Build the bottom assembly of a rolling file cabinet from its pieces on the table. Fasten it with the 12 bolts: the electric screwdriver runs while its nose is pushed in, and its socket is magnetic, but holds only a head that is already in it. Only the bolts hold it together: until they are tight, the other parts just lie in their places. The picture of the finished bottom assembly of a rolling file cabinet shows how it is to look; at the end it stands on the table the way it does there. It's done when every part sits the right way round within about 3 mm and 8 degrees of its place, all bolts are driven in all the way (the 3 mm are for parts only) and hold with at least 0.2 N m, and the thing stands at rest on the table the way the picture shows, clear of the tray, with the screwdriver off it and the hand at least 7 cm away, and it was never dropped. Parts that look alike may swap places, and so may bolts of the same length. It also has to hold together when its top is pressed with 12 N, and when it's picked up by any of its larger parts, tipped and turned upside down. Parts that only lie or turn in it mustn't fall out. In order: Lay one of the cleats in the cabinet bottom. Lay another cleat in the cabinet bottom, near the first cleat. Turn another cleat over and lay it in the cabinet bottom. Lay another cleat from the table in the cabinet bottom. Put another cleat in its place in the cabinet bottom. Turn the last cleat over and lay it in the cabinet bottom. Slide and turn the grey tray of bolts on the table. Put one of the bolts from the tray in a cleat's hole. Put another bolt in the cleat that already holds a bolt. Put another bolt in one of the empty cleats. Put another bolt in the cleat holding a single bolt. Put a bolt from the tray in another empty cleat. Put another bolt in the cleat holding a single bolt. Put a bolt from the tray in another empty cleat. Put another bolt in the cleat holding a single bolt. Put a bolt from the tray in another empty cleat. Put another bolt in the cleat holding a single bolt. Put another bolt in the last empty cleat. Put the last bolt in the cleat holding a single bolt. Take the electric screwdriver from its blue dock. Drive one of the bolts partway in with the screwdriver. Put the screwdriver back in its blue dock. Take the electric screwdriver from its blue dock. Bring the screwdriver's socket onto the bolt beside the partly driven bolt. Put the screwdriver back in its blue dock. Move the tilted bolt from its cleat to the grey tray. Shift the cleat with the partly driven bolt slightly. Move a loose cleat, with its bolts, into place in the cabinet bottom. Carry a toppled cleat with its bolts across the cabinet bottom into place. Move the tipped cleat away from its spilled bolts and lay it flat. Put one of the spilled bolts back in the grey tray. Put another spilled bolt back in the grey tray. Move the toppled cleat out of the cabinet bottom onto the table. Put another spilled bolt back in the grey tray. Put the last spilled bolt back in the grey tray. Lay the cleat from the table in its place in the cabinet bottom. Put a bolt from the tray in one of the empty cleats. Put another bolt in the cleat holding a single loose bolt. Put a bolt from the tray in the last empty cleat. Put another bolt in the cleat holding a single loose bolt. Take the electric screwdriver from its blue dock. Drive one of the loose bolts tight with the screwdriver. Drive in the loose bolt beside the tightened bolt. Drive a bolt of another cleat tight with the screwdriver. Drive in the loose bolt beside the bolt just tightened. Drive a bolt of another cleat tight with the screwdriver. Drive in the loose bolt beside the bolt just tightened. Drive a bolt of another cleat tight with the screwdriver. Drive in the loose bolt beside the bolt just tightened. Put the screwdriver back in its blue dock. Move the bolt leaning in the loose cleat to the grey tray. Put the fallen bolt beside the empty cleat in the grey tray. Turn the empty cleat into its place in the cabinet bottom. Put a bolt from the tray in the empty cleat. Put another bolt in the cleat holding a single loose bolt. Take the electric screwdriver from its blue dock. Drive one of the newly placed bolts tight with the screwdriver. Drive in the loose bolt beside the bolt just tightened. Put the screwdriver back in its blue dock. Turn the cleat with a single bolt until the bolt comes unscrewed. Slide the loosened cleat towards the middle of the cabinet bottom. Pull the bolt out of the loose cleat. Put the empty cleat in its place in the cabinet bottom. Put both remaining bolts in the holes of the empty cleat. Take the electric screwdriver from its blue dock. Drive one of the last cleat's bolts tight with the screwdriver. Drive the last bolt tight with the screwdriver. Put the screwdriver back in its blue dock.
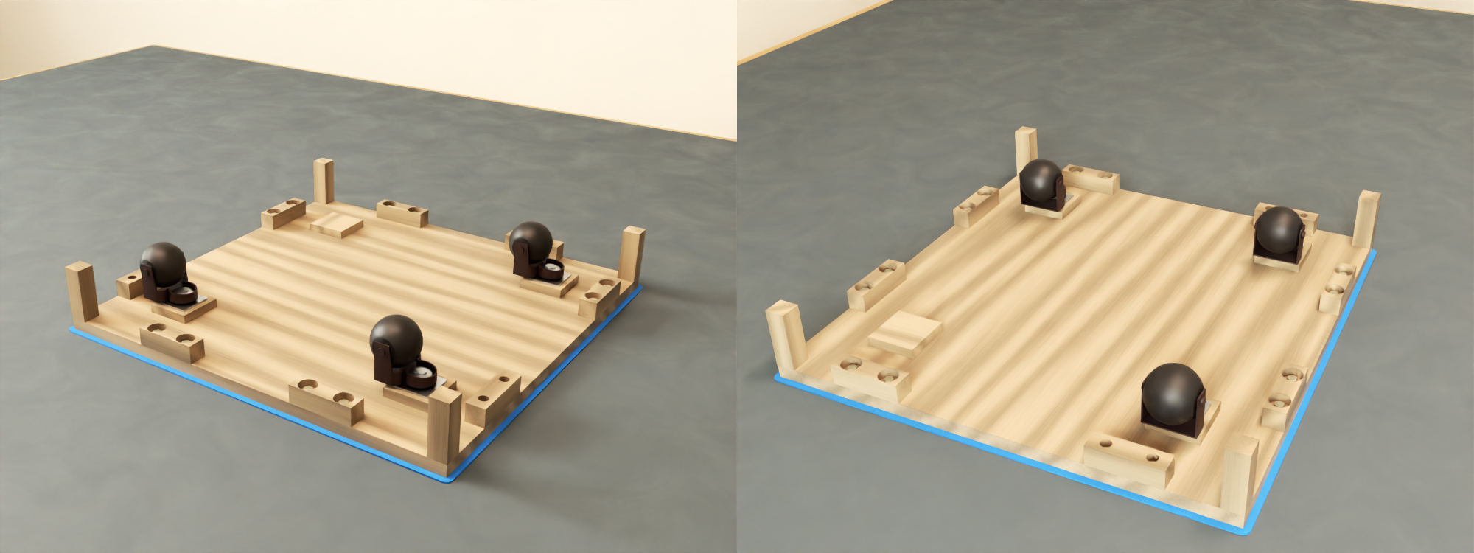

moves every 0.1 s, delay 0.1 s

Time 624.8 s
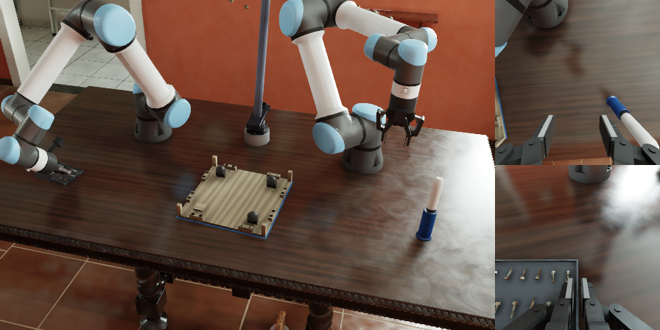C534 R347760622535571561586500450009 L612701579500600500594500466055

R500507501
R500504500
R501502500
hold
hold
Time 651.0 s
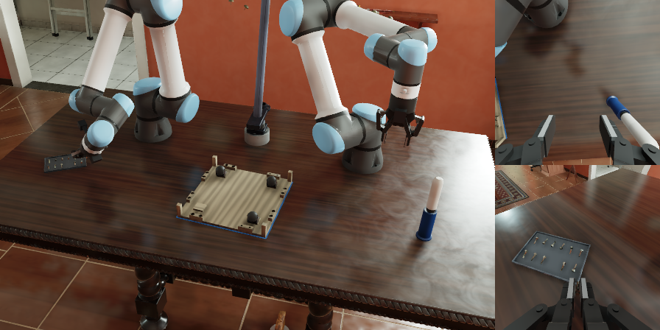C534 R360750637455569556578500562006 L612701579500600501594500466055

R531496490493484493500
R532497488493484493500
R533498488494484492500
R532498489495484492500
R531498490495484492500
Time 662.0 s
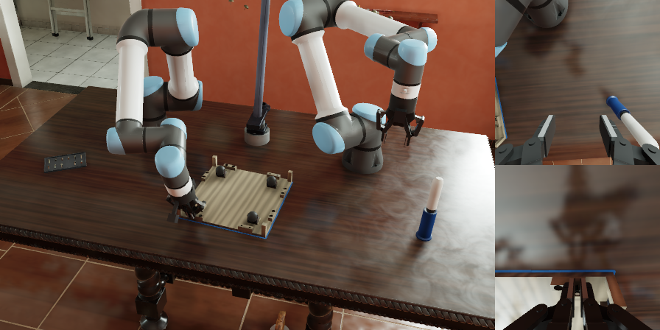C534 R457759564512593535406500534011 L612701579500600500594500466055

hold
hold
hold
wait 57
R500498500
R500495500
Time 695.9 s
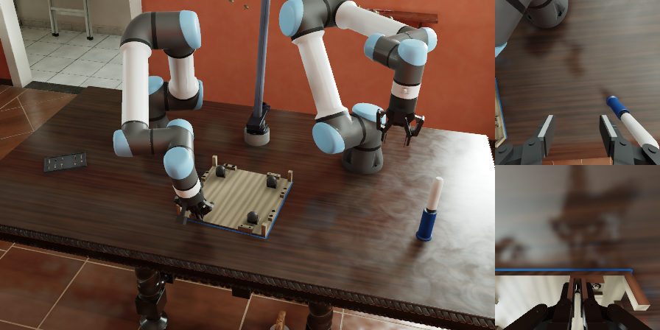C534 R463758562512593535406500534006 L612701579500600500594500466055

hold
hold
hold
hold
hold
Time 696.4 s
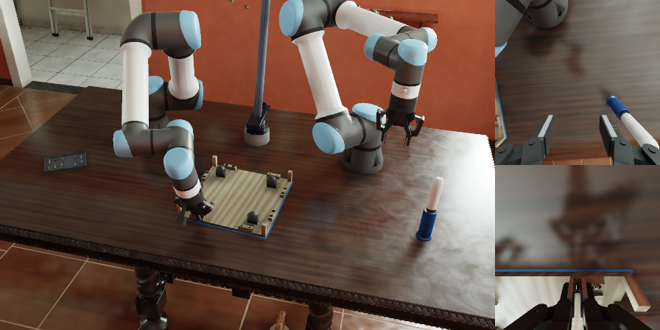C534 R463759562512593535406500534006 L612701579500600500594500466055

R500500500500500500514
R500500500500500500505
hold
hold
hold
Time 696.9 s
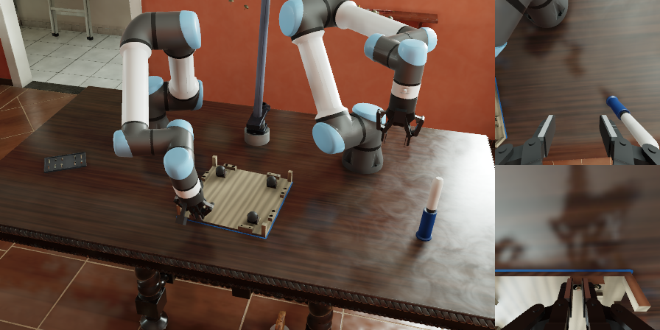C534 R463759562512593535406500534011 L612701579500600500594500466055

hold
hold
hold
hold
hold
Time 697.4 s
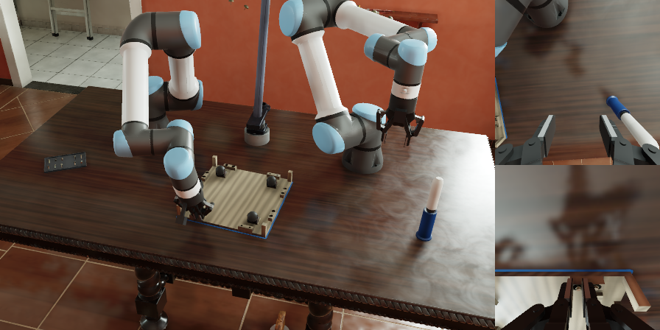C534 R463759562512593535406500534011 L612701579500600500594500466055

hold
hold
hold
hold
hold
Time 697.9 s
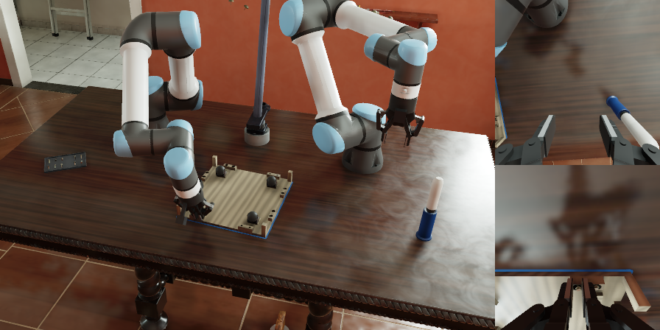C534 R463759562512593535406500534011 L612701579500600500594500466055

hold
hold
hold
hold
hold
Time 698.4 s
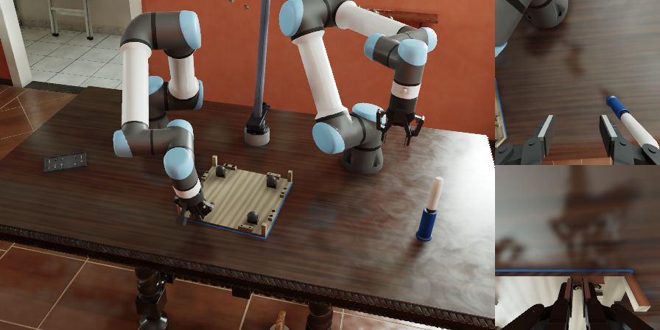C534 R463759562512593535406500534011 L612701579500600500594500466055

hold
hold
hold
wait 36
R500498500
R499495500500501500500
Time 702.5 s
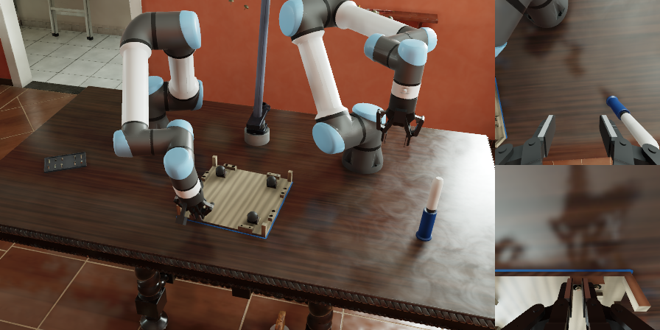C534 R463759562512593535406500534011 L612701579500600500594500466055

R498489501499502500500
R496484502497504501500
R492480504496508502500
R488481507495511502515
R482484510493513503500
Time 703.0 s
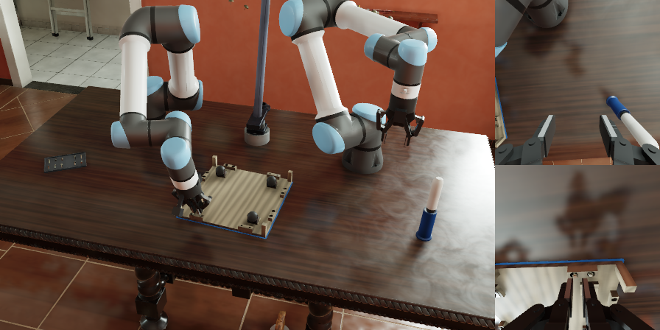C534 R460751563514594530409500542013 L612701579500600501594500466055

R478489513493515504500
R474495516493516505500
R472499518493516506500
R470500517493516506500
R468501516493516507500
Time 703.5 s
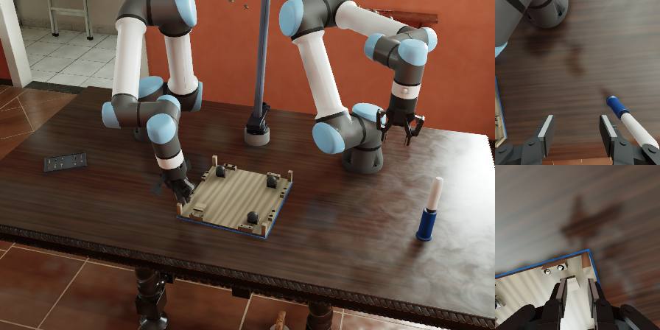C534 R447747571512598513425500566026 L612701579500600501594501466055

R468501516494516507500
R468500516494516507500
R468500517495516508500
R469501517495516509500
R469501518496516509500
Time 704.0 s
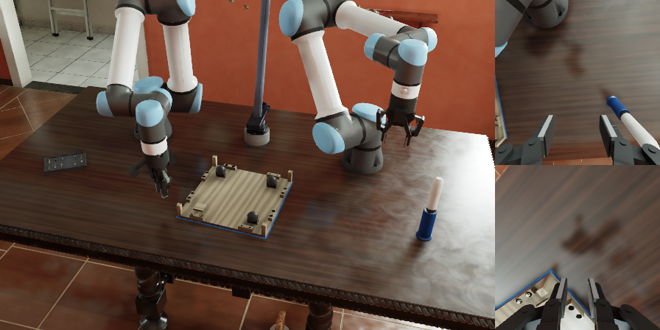C534 R430747580501600500449501586026 L612701579500600500594501466055

R468500519496516509500
R468500518497516509500
R468501517498516509500
R467501516498516510500
R468501517499516510500
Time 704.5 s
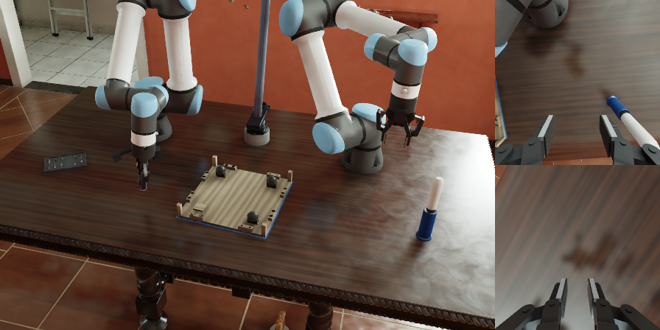C534 R413748590485599496477501597026 L612701579500600500594500466055

R468501518499516510500
R468501519500516510500
R468500519501516510500
R469501518501516510500
R469501518502517510500
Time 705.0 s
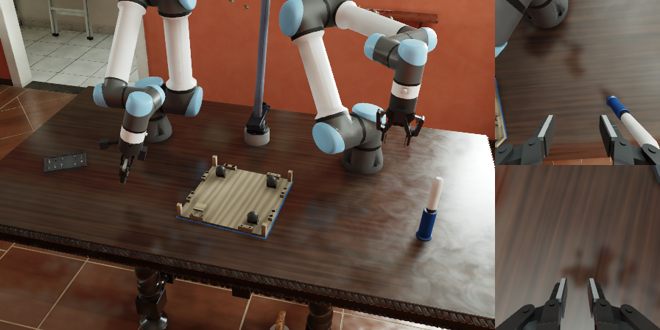C534 R395748600468595502507501600026 L612701579500600500594500466055

R469500518502517510500
R469499518503516510500
R469500519504516509500
R468502519504516509500
R468503519505516509500
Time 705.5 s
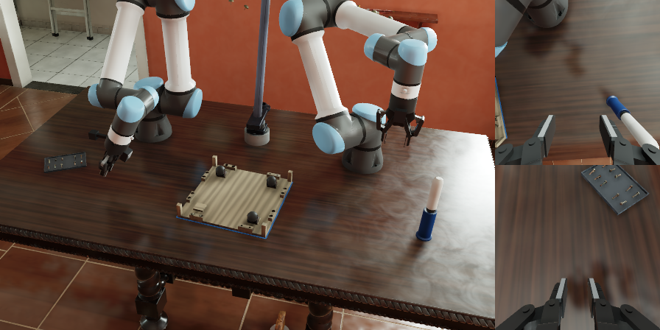C534 R378748611455588517537501593026 L612701579500600500594500466055

R468502519506516509500
R468501519506516509500
R469501518506516508500
R470501517506517508500
R470501518507517507500
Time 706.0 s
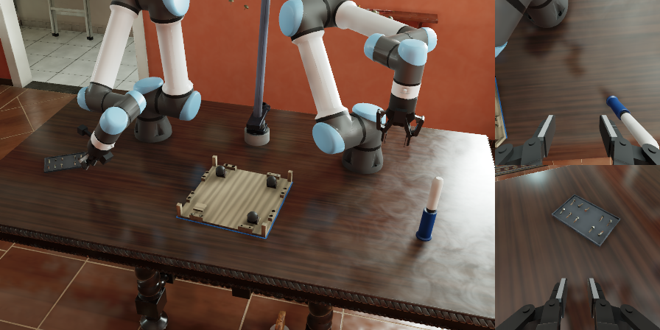C534 R361749621452578539564501577026 L612701579500600500594500466055

R469501518507516507500
R469501518508516506500
R470501519508516505500
R470500519509516505500
R471501519509516505500
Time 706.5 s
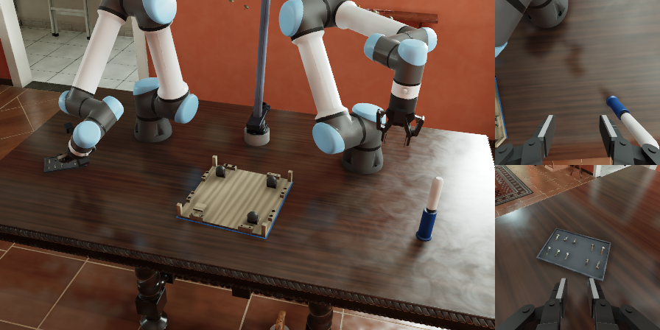C534 R347750631458568560582500557026 L612701579500600500594500466055

R474506517509516504500
R477511514509516504500
R482514511508514503500
R486514508507511502500
R492512504505507501500
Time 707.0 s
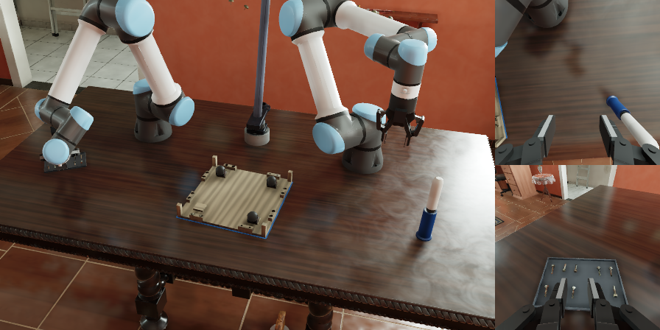C534 R334754640474555580595501531026 L612701579500600500594500466055

R496510502503505501500
hold
R500502500
hold
hold
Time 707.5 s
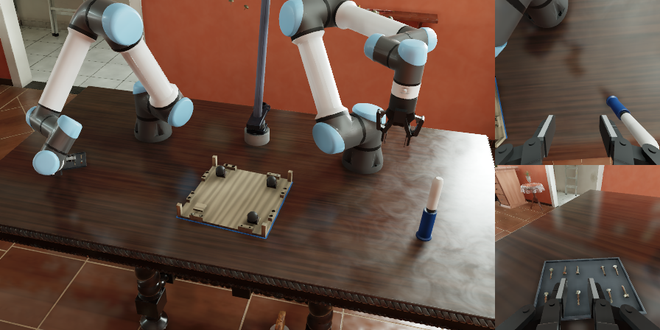C534 R331758641480550584597501523026 L612701579500600500594500466055

hold
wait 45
R500500501500500500484
R499500503
R498501506
R497503512
